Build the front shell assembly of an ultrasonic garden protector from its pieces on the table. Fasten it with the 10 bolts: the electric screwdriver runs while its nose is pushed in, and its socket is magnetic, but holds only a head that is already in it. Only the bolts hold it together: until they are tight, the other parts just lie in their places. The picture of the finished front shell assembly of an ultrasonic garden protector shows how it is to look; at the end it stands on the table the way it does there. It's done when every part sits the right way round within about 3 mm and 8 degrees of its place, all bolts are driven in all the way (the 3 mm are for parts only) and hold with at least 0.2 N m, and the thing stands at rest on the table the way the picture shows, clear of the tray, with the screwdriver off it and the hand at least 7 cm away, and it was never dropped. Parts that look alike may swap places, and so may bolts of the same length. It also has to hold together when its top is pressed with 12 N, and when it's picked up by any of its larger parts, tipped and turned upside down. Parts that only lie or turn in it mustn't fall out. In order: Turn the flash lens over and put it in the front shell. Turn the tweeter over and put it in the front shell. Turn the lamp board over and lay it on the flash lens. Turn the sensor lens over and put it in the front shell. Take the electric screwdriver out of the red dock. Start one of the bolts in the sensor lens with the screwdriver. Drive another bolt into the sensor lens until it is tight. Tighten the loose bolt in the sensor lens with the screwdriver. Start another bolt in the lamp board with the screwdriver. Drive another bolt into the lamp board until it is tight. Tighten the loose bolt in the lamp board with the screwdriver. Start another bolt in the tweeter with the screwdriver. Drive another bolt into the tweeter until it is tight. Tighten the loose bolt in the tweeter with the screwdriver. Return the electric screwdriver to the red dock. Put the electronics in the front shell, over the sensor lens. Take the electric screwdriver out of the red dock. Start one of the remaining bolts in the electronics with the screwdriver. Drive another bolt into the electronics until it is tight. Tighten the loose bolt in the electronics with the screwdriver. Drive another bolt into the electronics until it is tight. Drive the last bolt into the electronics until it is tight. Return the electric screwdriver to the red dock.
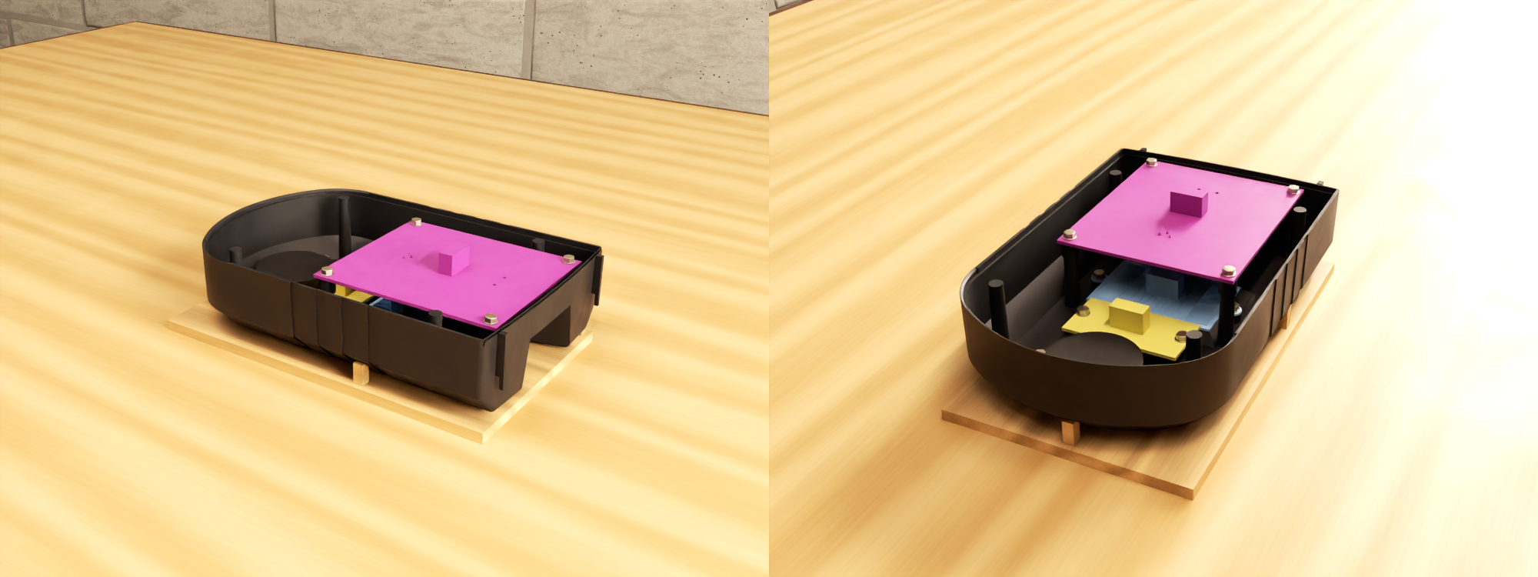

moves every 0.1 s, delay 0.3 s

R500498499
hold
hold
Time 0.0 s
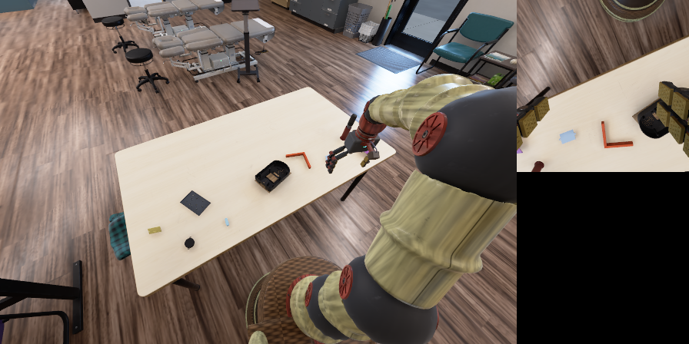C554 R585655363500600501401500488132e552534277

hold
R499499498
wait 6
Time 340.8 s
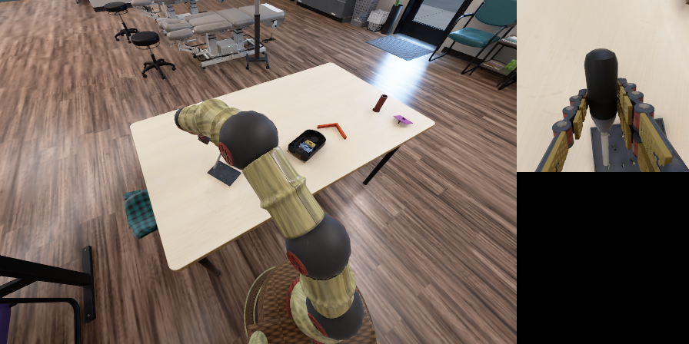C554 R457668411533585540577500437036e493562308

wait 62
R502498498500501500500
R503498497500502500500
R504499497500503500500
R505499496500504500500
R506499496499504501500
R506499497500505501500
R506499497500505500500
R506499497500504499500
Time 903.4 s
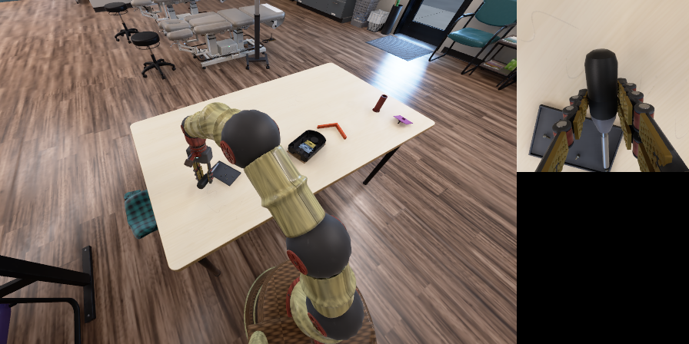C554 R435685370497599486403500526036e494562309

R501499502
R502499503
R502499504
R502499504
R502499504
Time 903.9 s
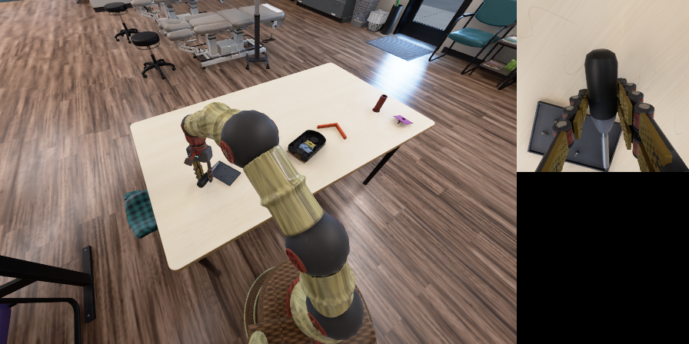C554 R434685372497599487404501527036e494563310

hold
hold
R501498502
R501496498
R500493495
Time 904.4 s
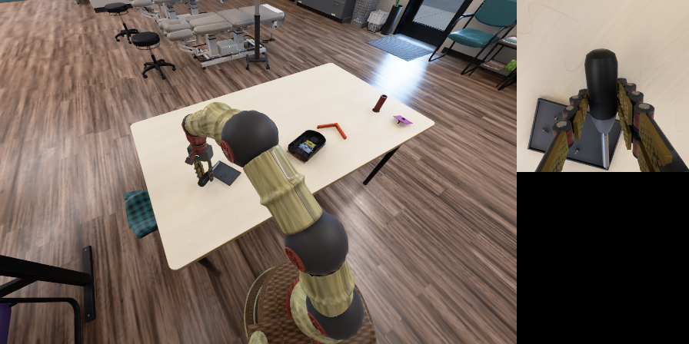C554 R435685374497599486404501527036e494564311

R500487494500499501500
R500482494
R501482495
R501486496
R501491498
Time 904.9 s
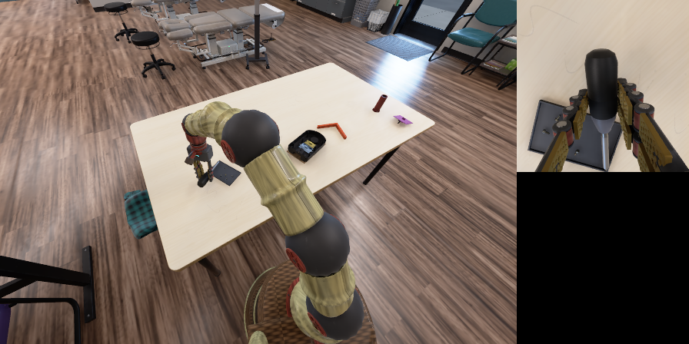C554 R435684372497599486403500526036e495563309

hold
hold
hold
hold
hold
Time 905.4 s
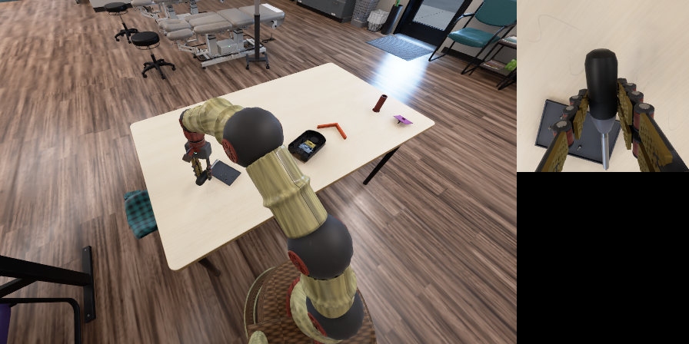C554 R435679371496599486403500526036e495560308

hold
hold
hold
hold
hold
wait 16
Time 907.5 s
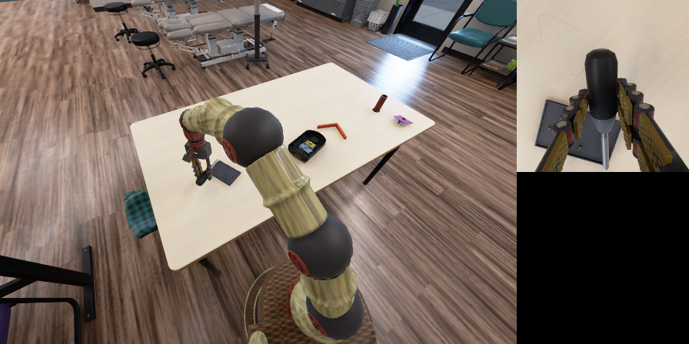C554 R435679371496599486403500526036e496560308

hold
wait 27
R503496500500499500500
R508494503501497499500
R516490507501494497500
R526484512501490494500
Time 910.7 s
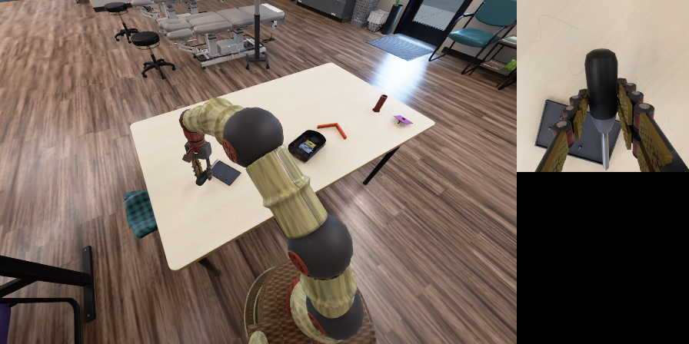C554 R435679371497599486403500526036e496560308

R535480517500487491500
R544478521499484489500
R549477523499482488500
R551476524499481488500
R551475524498481487500
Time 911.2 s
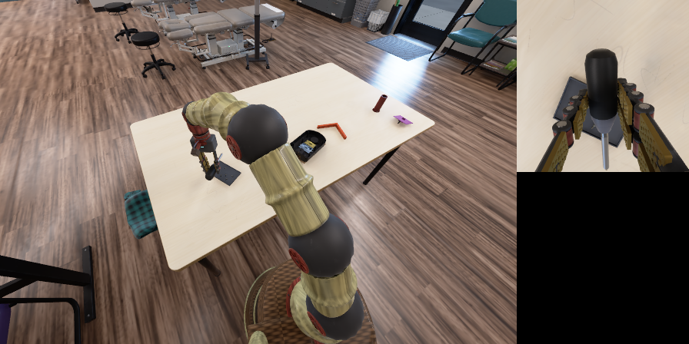C554 R446673377508599487401509511036e497560309

R550476524497482487500
R550478523495482487500
R549479523495482487500
R550479523494482487500
R551480523493483487500
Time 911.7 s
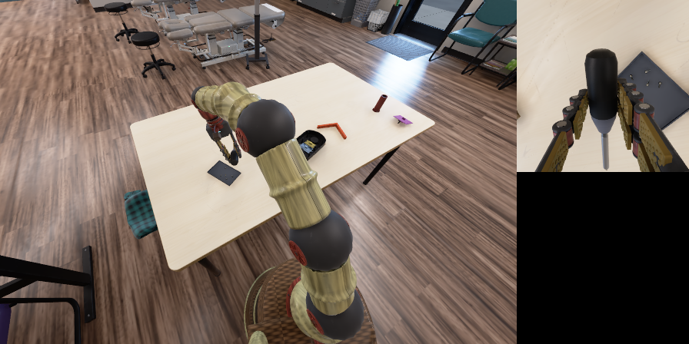C554 R469664387529595488406527481036e501560313

R551481524493483487500
R551483524492484486500
R550484524491484486500
R550486523490485486500
R550487523490485486500
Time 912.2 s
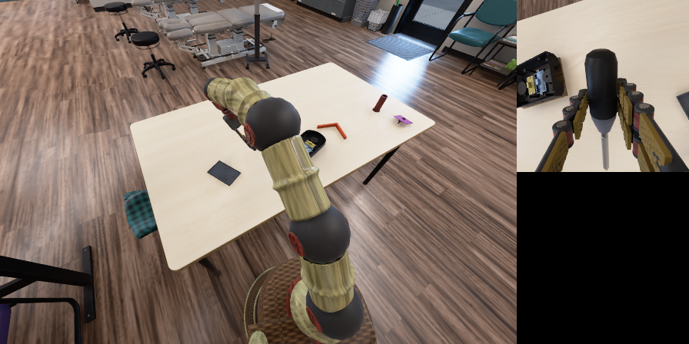C554 R496654400554584490426542448036e505562318

R550487524489486486500
R549488524488486486500
R549490524487487487500
R549491523487488486500
R550491523486488486500
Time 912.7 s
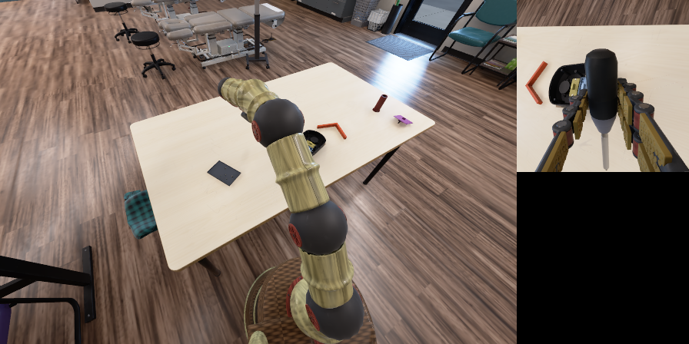C554 R521648412574567492452544424036e508568325

R549493523486489486500
R549494523485490486500
R550494523485491486500
R550495524485491486500
R547495523485492486500
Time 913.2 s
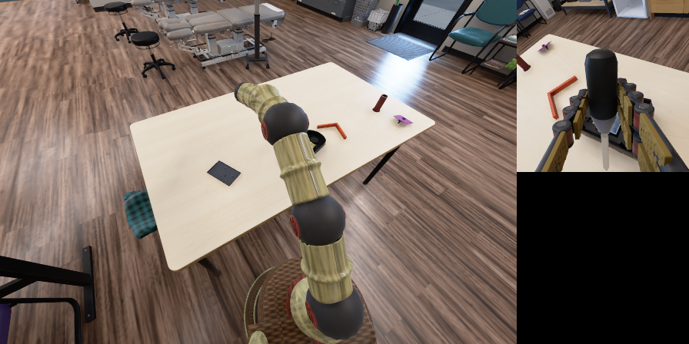C554 R546645424588547494477531408036e513575333

R543496520486494487500
R535496517488495489500
R526496511491496492500
R516497506495497495500
R507497502498499498500
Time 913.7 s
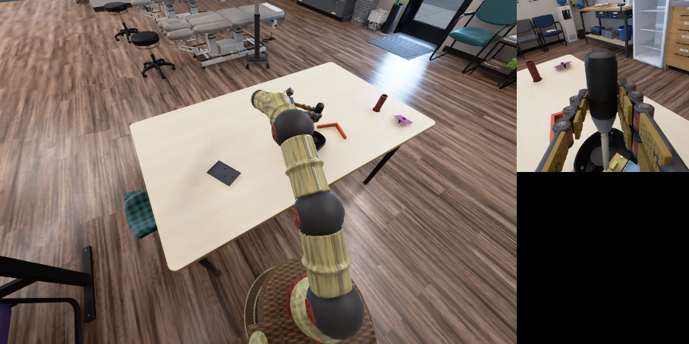C554 R568643435597524495493508401036e520586342

R502498500
hold
hold
hold
hold
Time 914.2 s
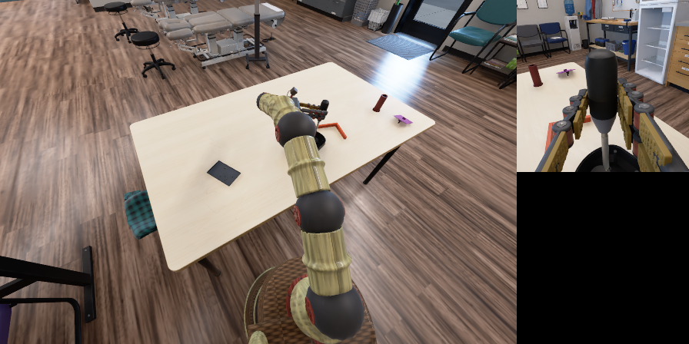C554 R574643438598519496496502400036e523590345

hold
hold
hold
hold
hold
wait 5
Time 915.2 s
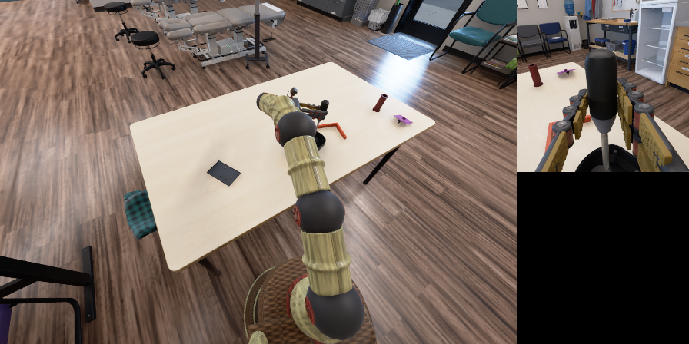C554 R574643438598518496496502400036e523590345

hold
hold
hold
hold
hold
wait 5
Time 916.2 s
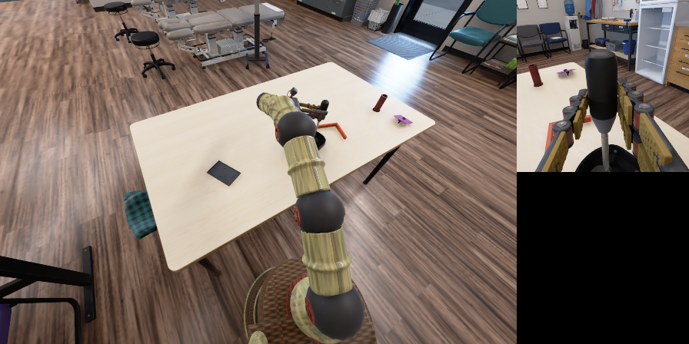C554 R574643438598518496496502400036e523590345

hold
hold
hold
hold
hold
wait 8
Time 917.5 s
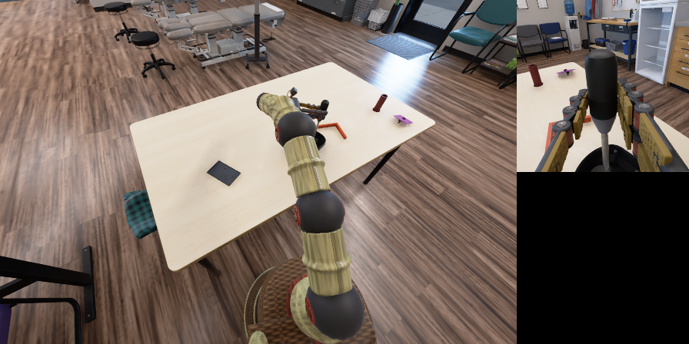C554 R574643438598518496496502400036e523590345

hold
hold
hold
hold
hold
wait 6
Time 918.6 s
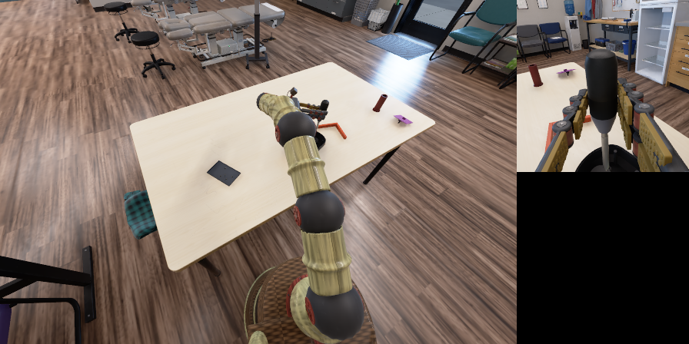C554 R574643438598518496496502400036e523590345

hold
R503498498
R506499498
R510501497
R514503497
R517505496499500499500
R517506496
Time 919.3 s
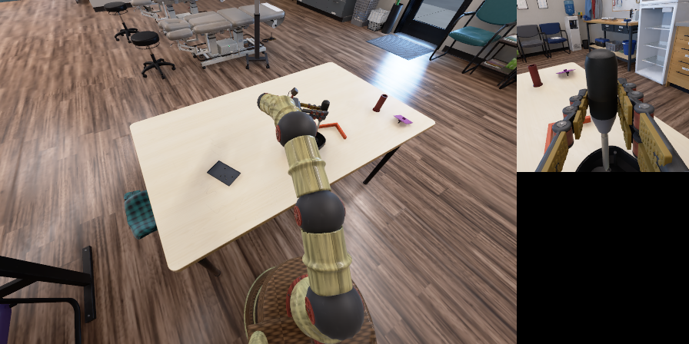C554 R575643438598518496496502400036e523590344

R512509497
R506512498
R502514498
R501514498
R501510499
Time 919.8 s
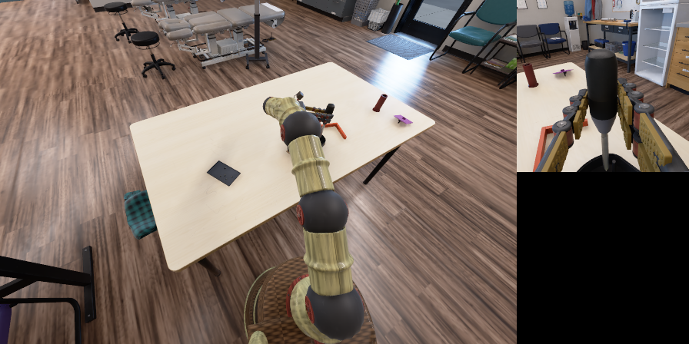C554 R582647437598518496496501400036e526590345

R501505499
R501501499
hold
hold
hold
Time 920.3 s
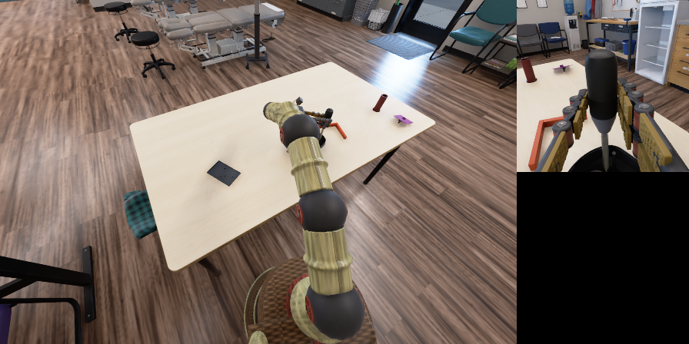C554 R582654437598518496496501400036e527593346

hold
hold
hold
hold
hold
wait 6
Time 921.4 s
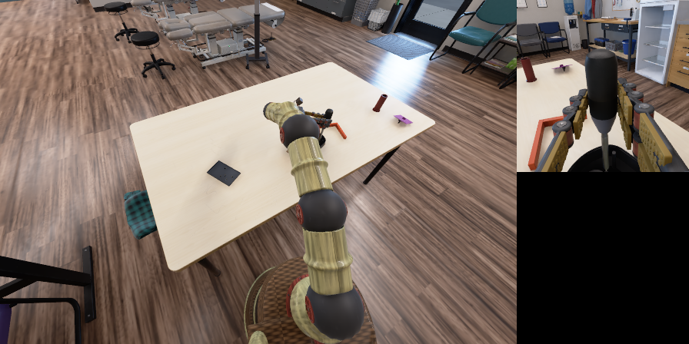C554 R582654437598518496496501400036e527594346

hold
hold
hold
hold
hold
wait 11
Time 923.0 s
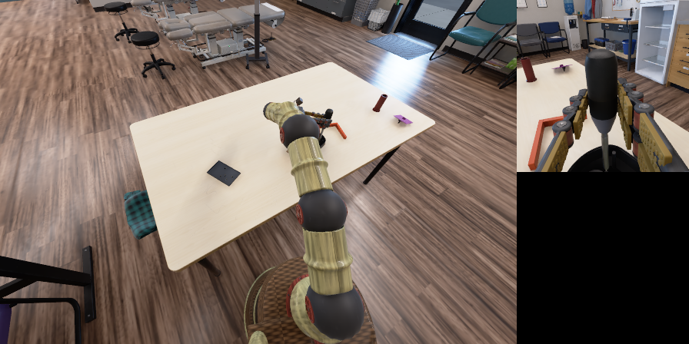C554 R582654437598518496496501400036e527594346

hold
hold
hold
hold
hold
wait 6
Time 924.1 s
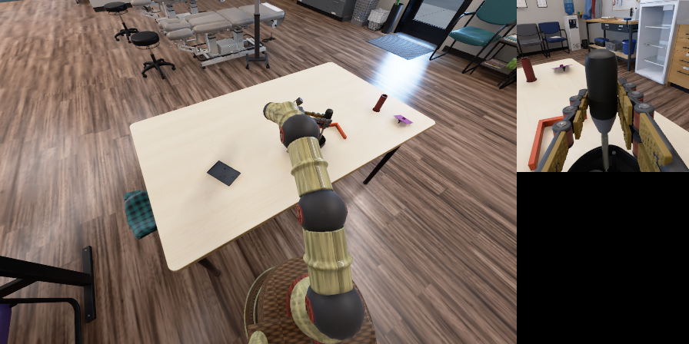C554 R582654437598518496496501400036e527594346

hold
R501499499
R501500499
R501501499
R500502498
R500501498
R500500499
R501499499
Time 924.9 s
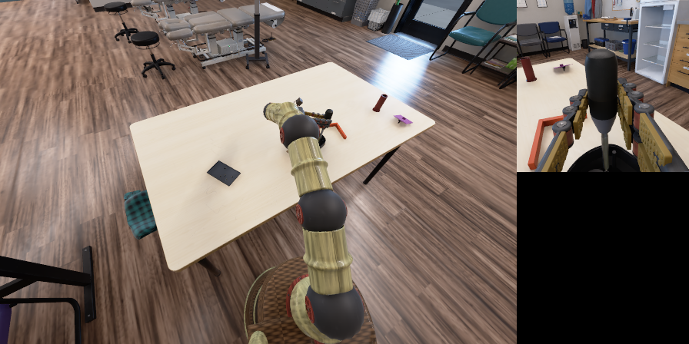C554 R582655437598518496496501400036e527594347

hold
R501499498
R500499499
R500500499
hold
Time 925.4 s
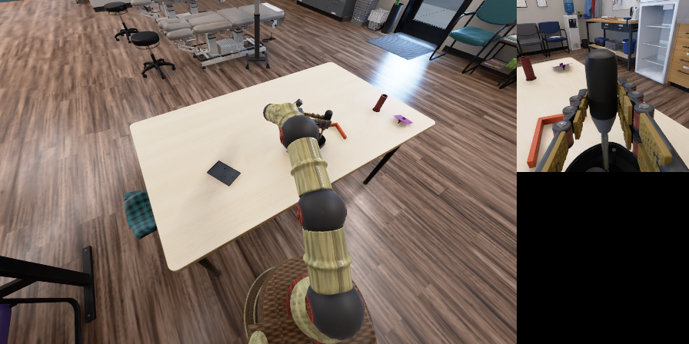C554 R582656437598518496496501400036e527595347

hold
R500499498
hold
R500500498
hold
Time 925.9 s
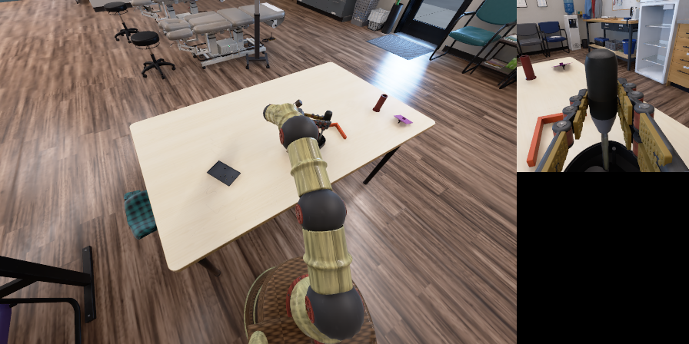C554 R582656437598518496496501400036e526595347

R501499499
R501499499
hold
R500499499
R500500499
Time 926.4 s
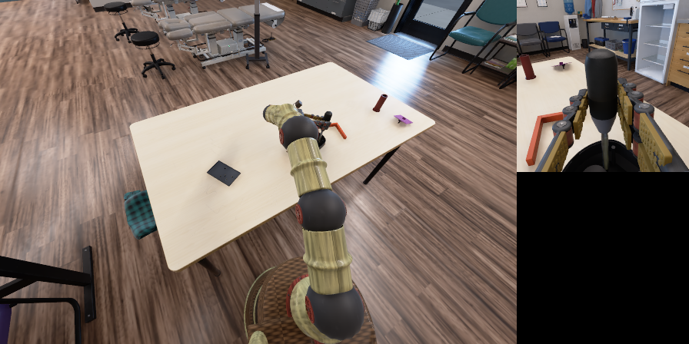C554 R582657437598518496496501400036e526595347

hold
R501498499
hold
hold
hold
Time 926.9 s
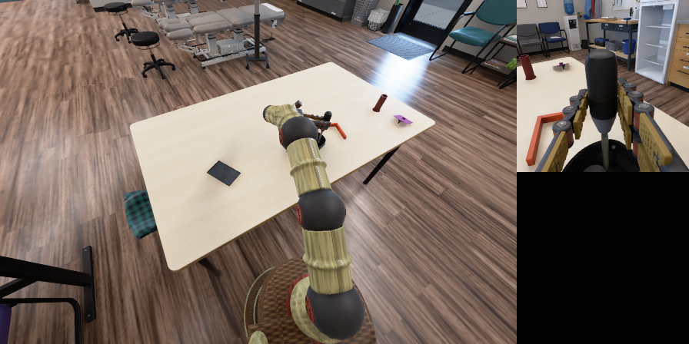C554 R582657437598517496496501400036e526596348

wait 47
R500499498
hold
R499500498
R499500498
hold
